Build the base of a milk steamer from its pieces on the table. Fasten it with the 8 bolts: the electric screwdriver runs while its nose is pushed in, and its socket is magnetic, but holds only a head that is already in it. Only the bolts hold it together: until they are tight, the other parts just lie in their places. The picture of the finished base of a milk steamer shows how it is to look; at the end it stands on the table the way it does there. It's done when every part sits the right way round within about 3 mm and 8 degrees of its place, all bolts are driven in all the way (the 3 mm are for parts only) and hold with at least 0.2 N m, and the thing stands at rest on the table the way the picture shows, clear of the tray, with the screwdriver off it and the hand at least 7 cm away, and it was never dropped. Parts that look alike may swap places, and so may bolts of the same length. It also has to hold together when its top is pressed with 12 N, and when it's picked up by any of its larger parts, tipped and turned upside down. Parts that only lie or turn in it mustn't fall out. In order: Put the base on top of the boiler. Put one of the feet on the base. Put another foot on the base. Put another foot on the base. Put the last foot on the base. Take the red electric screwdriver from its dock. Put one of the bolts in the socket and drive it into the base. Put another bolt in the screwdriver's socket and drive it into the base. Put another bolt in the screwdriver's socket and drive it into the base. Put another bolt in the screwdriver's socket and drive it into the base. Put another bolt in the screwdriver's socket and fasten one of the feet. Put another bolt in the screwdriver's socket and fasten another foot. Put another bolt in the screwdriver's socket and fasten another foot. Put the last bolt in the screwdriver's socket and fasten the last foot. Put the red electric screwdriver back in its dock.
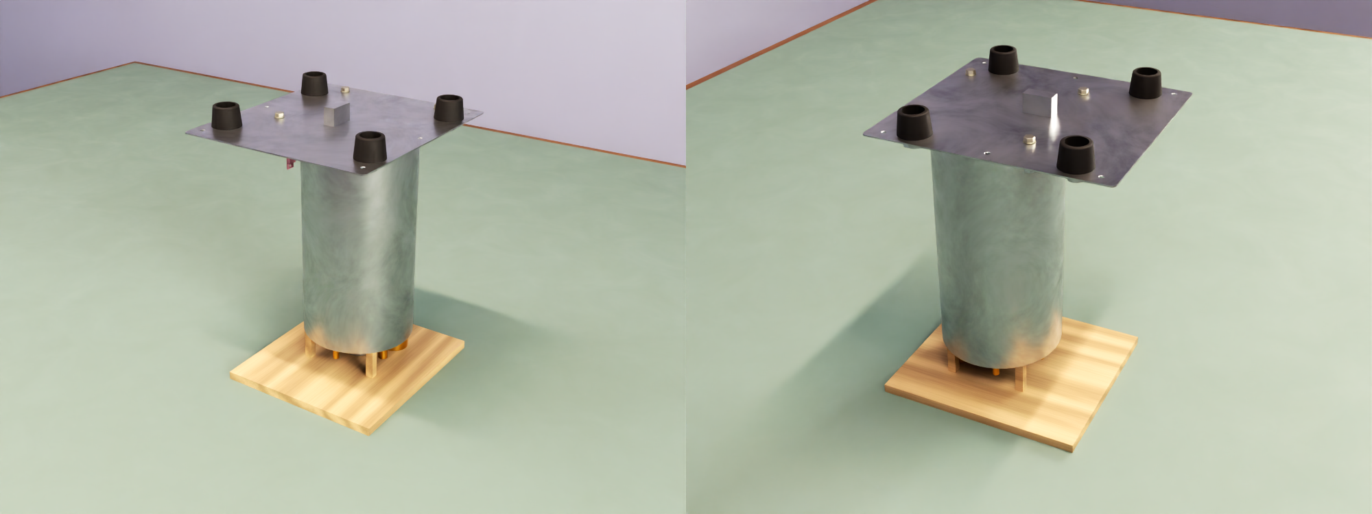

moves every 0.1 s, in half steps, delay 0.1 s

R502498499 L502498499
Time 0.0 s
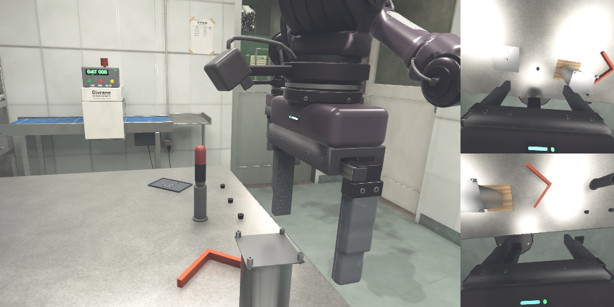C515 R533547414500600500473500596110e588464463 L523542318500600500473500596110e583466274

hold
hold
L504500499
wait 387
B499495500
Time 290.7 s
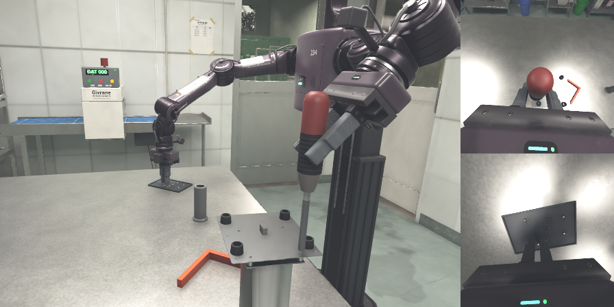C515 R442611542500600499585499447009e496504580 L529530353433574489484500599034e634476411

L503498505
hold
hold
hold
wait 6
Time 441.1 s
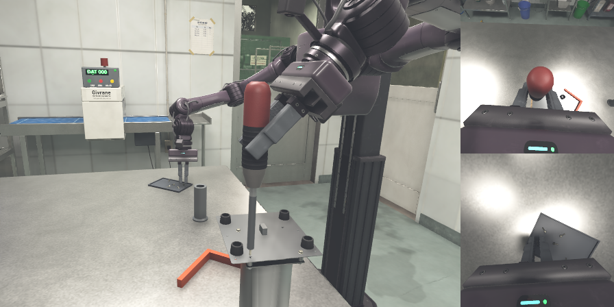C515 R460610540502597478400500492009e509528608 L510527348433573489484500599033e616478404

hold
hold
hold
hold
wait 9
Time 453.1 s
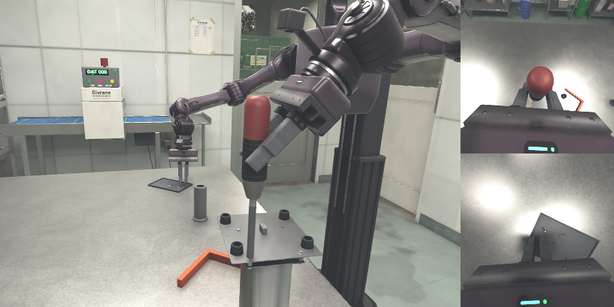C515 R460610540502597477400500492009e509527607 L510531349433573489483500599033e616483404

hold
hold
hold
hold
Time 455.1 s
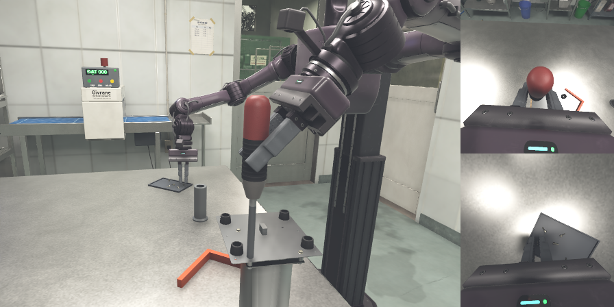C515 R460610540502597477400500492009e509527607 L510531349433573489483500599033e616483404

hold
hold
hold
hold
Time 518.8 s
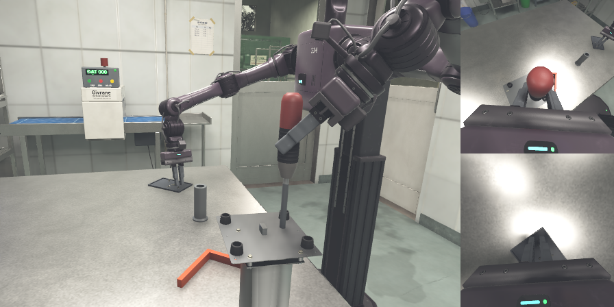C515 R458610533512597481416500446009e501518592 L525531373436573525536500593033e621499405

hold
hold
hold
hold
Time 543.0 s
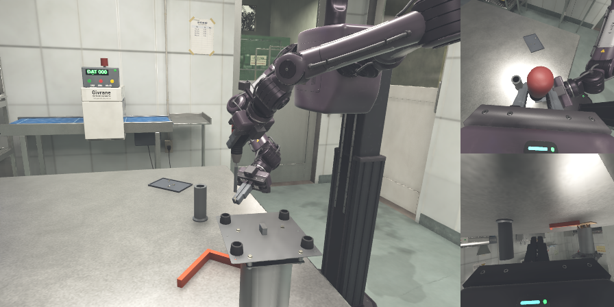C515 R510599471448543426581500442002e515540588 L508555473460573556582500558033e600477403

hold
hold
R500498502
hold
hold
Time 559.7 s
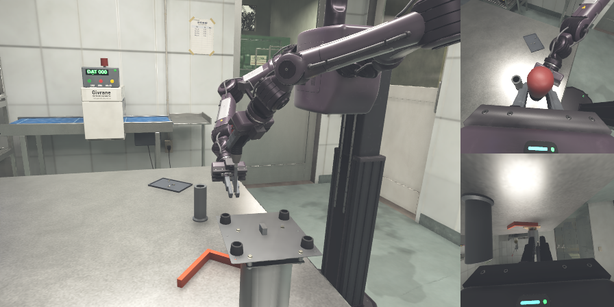C515 R509594471518542411598500520009e505525598 L508555473460573556581500558033e600477403

R500504510
R498510518
R493520529501502496500 L502496500
R488526540504506493500 L504494493498498500500
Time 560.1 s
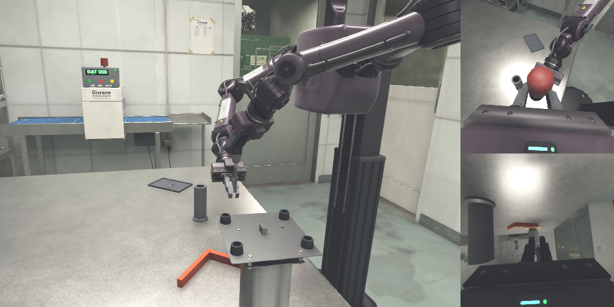C515 R509595473518542411598500520009e505525599 L508555473460573556581500558033e600477403

R480522547513512482500 L509486473498492500500
R474514547519516474500 L511478453500486502500
R468506546523522465500 L518472428500480502500
R466506545528528460500 L522468411500476500500
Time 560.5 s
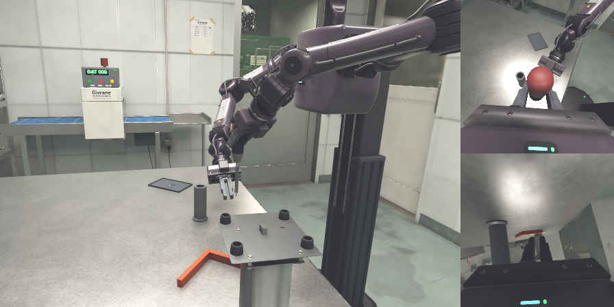C515 R504600482517548414598487511009e506524605 L509553467457573553578500563033e607481402

R462502544528530460500 L521464406500476500500
R462502546527532459500 L521464408500474500500
R459504548528534462500 L519464408500474500500
R460502546528536462500 L517462405500474500500e527536517
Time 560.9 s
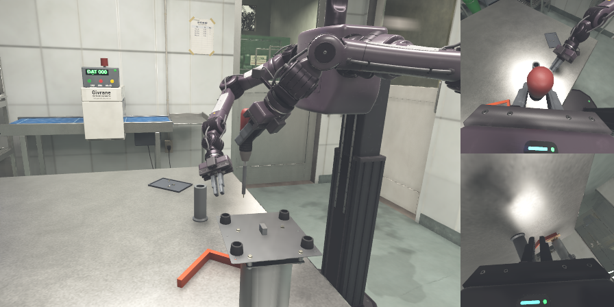C515 R497601491515559420591460488009e506521609 L513547449449573546567501574033e624501406

R460502546526538463500 L518460401500474498500
R462502546525538465500 L520460402499474498500
R462500546525540467500 L524458403498474500500e513506507
R462500546526542469500 L526458403500472500500e519488505
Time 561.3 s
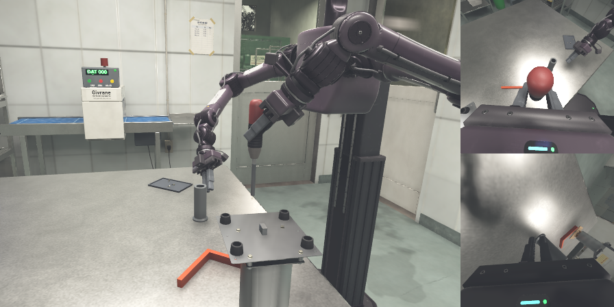C515 R487602502513571431565441451009e506518612 L517538425441573534549500587033e629508410

R464500547524544469500 L525460405500472500500e516480502
R462500546524546471500 L522460404498474500500
R462500546523546473500 L520460402498474500500e499480496
R462500544521548472500 L522462400500474500500
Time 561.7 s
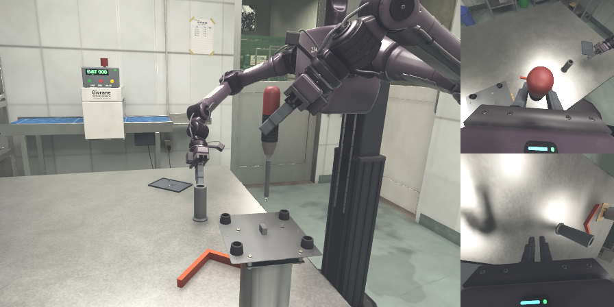C515 R478602512509581442529442424009e506516613 L522530403435573521531500595033e632506411

R465500543521548474500 L522466411500476500500e498480493
R465498543520550476500 L520472427498480501500
R465498543520550478500 L513484454498486500500
R462498544519552480500e491490485 L505492479498492500500
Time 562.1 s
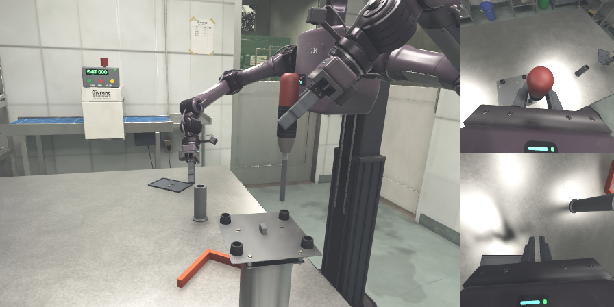C515 R470602521506588452487453413009e505515612 L527524384433573509513500599033e632503410

R463500542519552482500 L501498494
R465498543517552482500 L501500502
R467498541516554483500
R467498541516554485500
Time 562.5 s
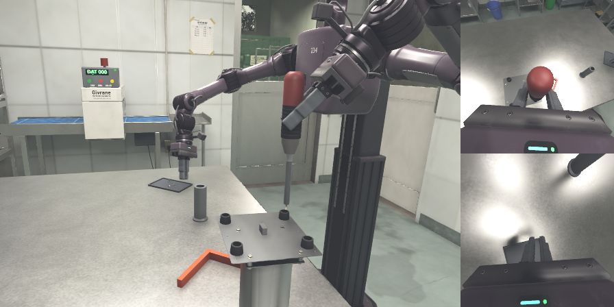C515 R461602530503593463447470421009e504514610 L527524380433574506510500600033e632503410

R467498541516554485500
R467500543516556485500
R467500543515556487500
R467500543515556489500
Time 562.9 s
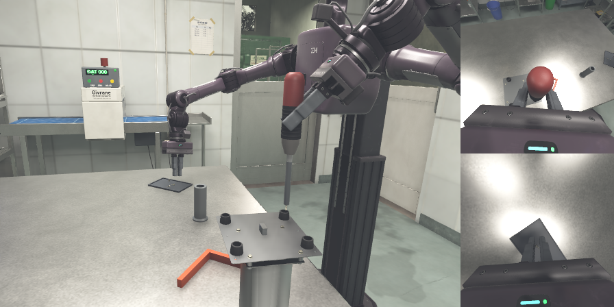C515 R454602539501597474416487447009e503514607 L527524381433574506510500599033e632503410

R467498543513556491500
R470500540512552493500
R477512534512544495500
R484522523509532496500
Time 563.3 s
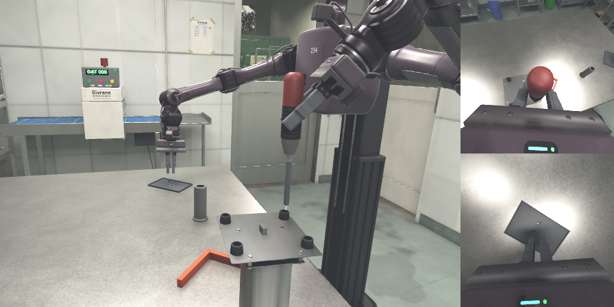C515 R446603547500599484401497486009e501514603 L527524381433574506510500599033e632503410

R492528515505518497500 L501498502
R498528508
R501520504500502502500
R503510503 L503494505500500502500
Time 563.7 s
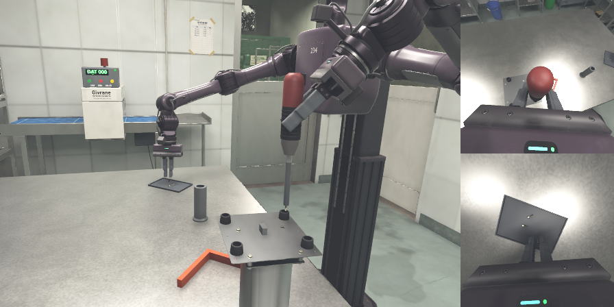C515 R443608551500599488400500502009e501516598 L527524380433574507510500599033e632503410

hold
R501500502
hold
hold
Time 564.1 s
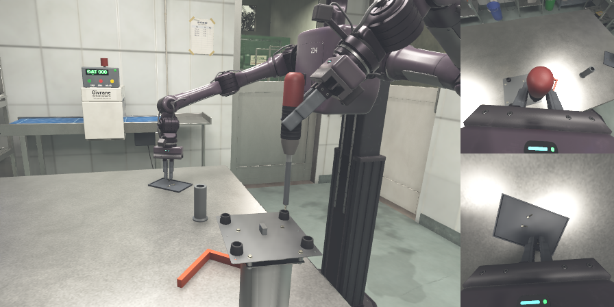C515 R443610551499599488400500502009e501516599 L527524381432573506510500599033e632503410

hold
hold
hold
hold
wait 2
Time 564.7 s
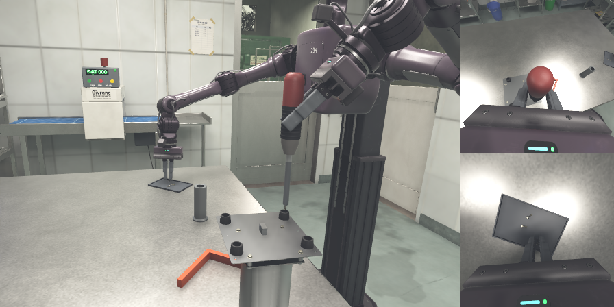C515 R443610551499599488400499502009e501516598 L527524381432573506510500599033e632503410

hold
hold
hold
hold
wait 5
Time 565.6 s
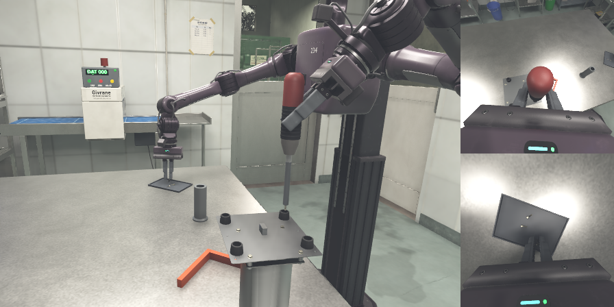C515 R443610551499599488400500502009e501516598 L527524381432573506510500599033e632503410

hold
hold
hold
hold
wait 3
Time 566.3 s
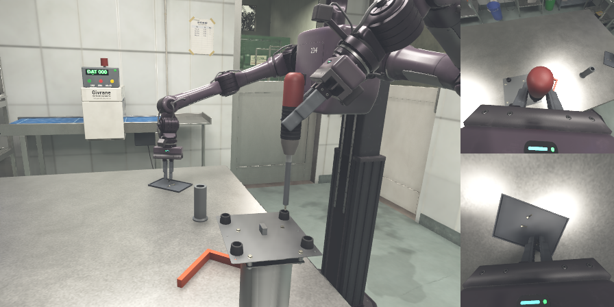C515 R443610551499599488400500502009e501516598 L527524381432573506510500599033e632503410

hold
hold
hold
hold
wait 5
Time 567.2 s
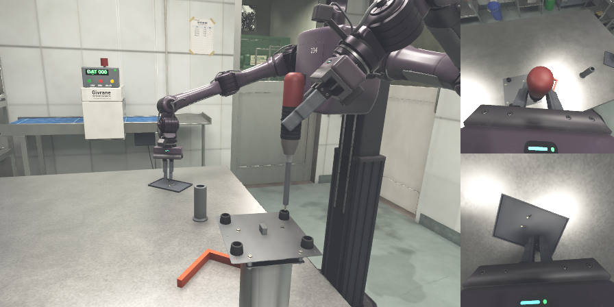C515 R443610551499599488400500502009e501516598 L527524381432573506510500599033e632503410

hold
hold
hold
hold
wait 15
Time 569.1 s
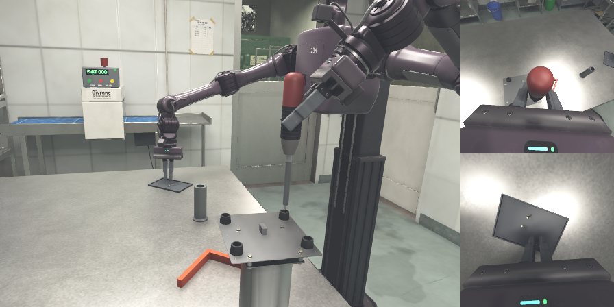C515 R443610551499599488400500502009e501516598 L527524381432573506510500599033e632503410

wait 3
L501498504
hold
L501500506
L501502506
L503504505
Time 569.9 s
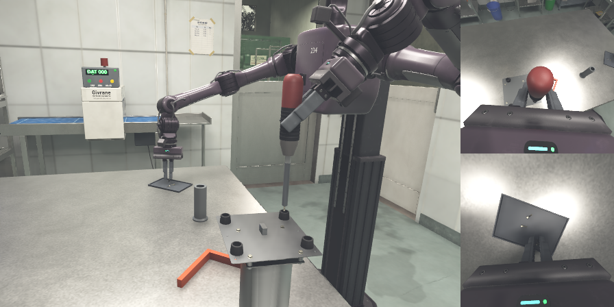C515 R443610551499599488400500502009e501516598 L527525381432573506510500599033e632503410

L503506503
L503506503
L503506505
L501504504
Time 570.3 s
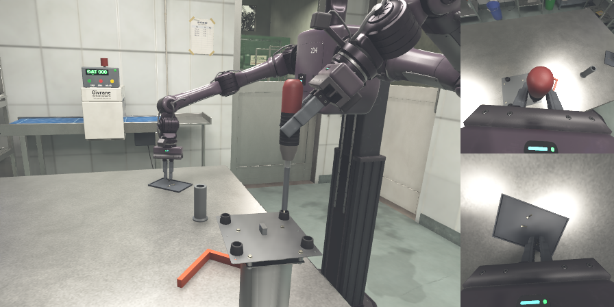C515 R443610551499599488400500502009e501516598 L527527381432573506510500600033e633504410

hold
L501500502
L503500503
L503500503
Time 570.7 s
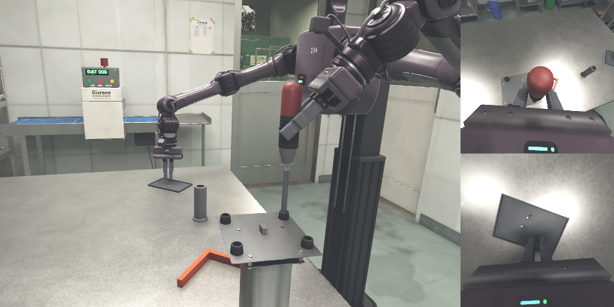C515 R443610551499599488400500502009e501516598 L527528381432573507510500599033e633504411

L503498505
L505498505
L505498505
L503498503
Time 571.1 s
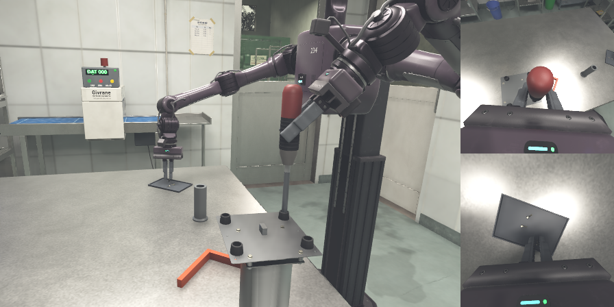C515 R443610551499599488400500502009e501516598 L527529381432573506510500599033e634505411

L501500502
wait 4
L501496502
hold
hold
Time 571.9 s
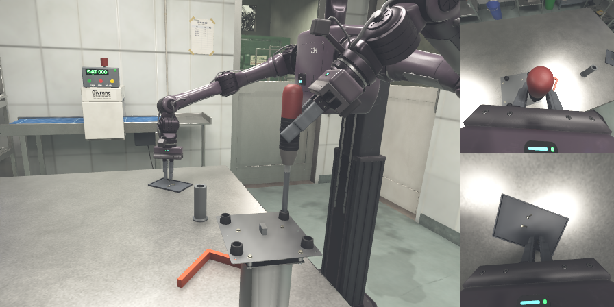C515 R443610551499599488400500502009e501516598 L527529381432573506510500599033e634505411

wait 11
L503494503
hold
L503496505
L503498505
hold
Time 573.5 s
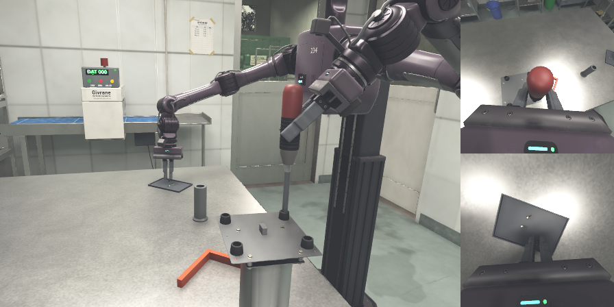C515 R443610551499599488400500502009e501516598 L527529381432573507510500599033e634505411

L503500503
hold
hold
hold
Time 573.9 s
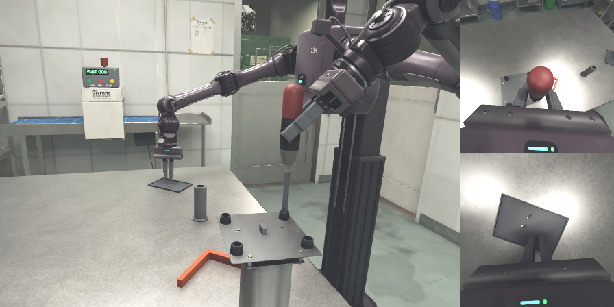C515 R443610551499599488400499502009e501516598 L527529382432573506510501599033e634505411

L501500502
Le478526497
hold
hold
hold
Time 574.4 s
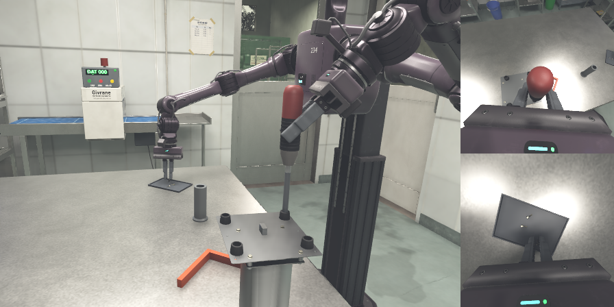C515 R443610551499599488400500502009e501516598 L527529381432573506510500600033e631509411

hold
hold
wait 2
L501502502
L501506502
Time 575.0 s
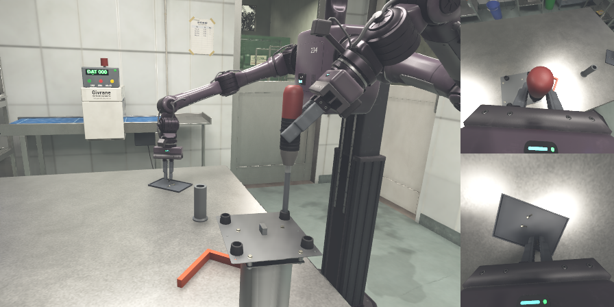C515 R443610551499599488400500502009e501516598 L527529382432573506510501599033e631509411

L501508502
hold
L501506502
hold
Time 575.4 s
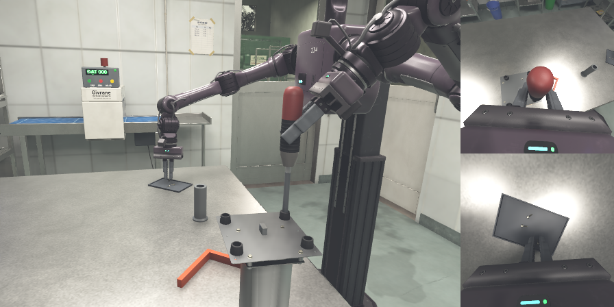C515 R443610551499599488400499502009e501516598 L527530382432573506510501599033e632509411

hold
hold
hold
hold
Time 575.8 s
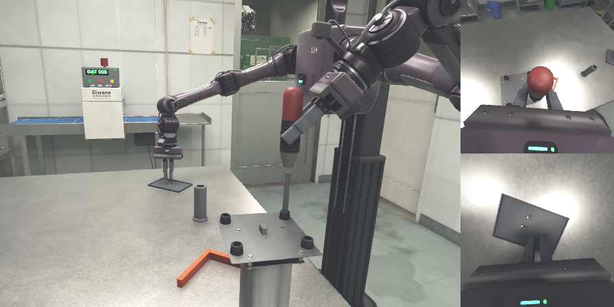C515 R443610551499599488400499502009e501516598 L527530382432573506510501599033e632509411

hold
hold
L501506502
hold
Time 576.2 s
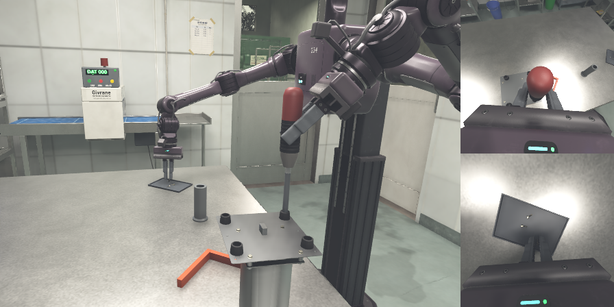C515 R443610551499599488400499502009e501516598 L527530382432573506510501599033e632509411

hold
hold
hold
hold
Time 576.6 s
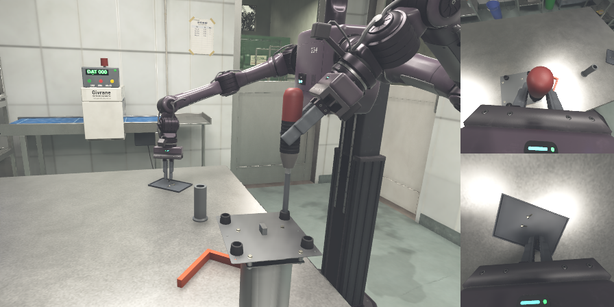C515 R443610551499599488400499502009e501516598 L527530381432573506510501599033e632509411

hold
hold
hold
L501506502
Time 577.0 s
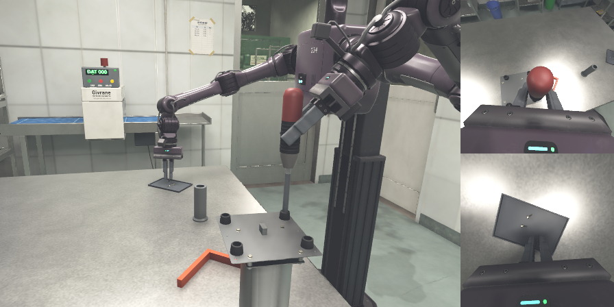C515 R443610551499599488400499502009e501516598 L527530381432573506510501599033e632509411

hold
hold
hold
hold
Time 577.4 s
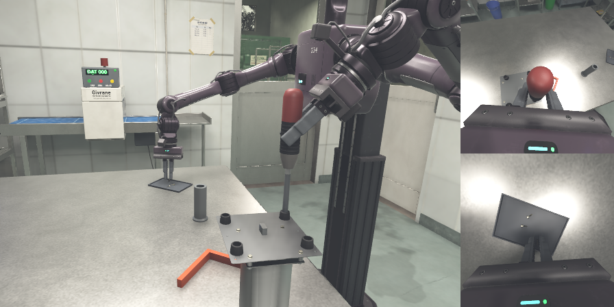C515 R443610551499599488400499502009e501516598 L527530381432573506510501599033e632510411

hold
hold
hold
L501504502
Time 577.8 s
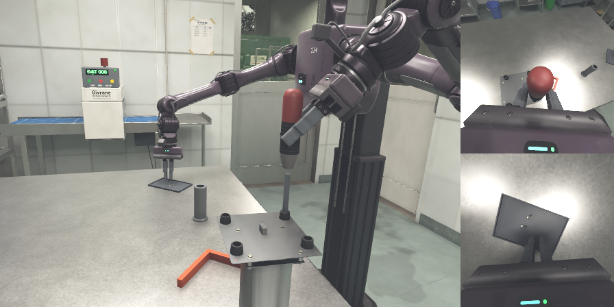C515 R443610551499599488400499502009e501516598 L527531381432573506510501599033e632510411

hold
hold
L501504502
hold
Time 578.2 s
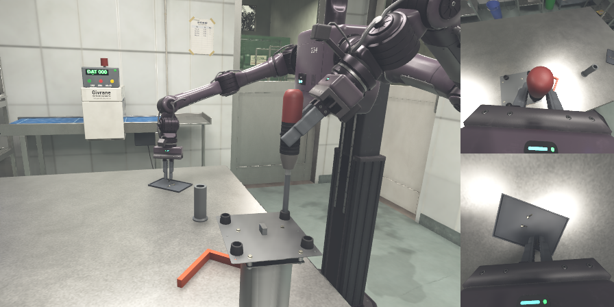C515 R443610551499599488400499502009e501516598 L527531381432573506509501600033e632510411

L501504504
hold
hold
hold
hold
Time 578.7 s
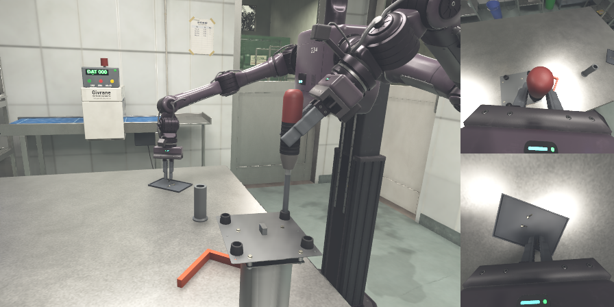C515 R443610551499599488400499502009e501516598 L527531381432573506510501600033e632510411

hold
hold
hold
Le484522500
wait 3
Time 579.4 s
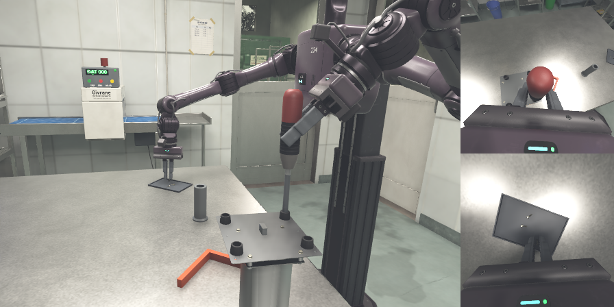C515 R443610551499599488400499502009e501516598 L527531382432573506510501599033e630512411

hold
hold
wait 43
R502504500 L501502502
R502508500 L501498502
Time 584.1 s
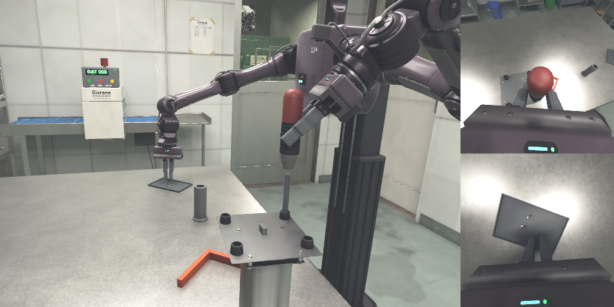C515 R443610551499599488400499502009e501516598 L527531382432573506510501599033e630513411

R502510500 L501496502
R502510500 L501494502
R504510501498500500500 L501492502
R504508501 L501488504
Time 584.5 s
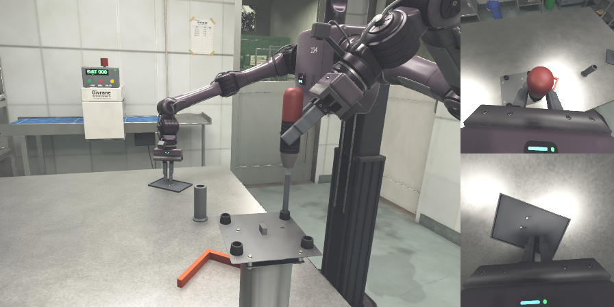C515 R443612550499599488400500502009e501517597 L527530381432573506510501599033e630512411

R501504502 L501484504
L503480505
L503482505
R503500503 L501484502
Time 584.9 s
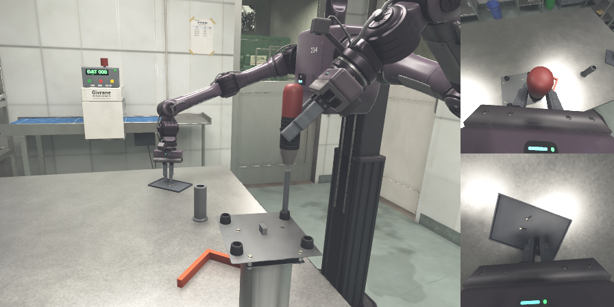C515 R443613550500599487400500502009e502518597 L527528381432573507510500599033e629511411

L501484502
L501484502
L503484503
L503484503
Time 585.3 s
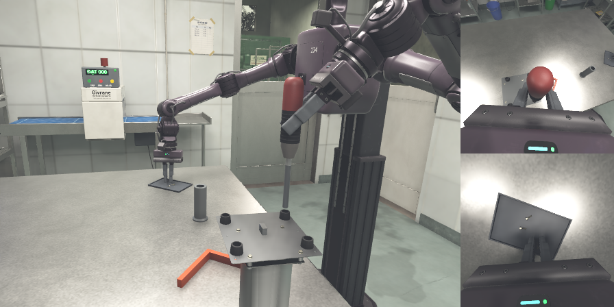C515 R443613550500599488400500502009e502518597 L527525381432573506510500599033e630509410

L501486504
R503502503500500500491 L501486502
L503490503
hold
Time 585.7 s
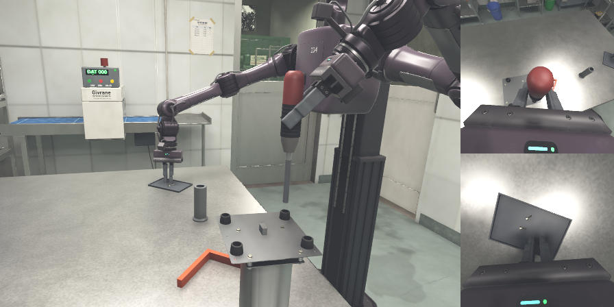C515 R443613550499599488400500502009e502518597 L527523381432573507510500599033e630507410

hold
hold
hold
hold
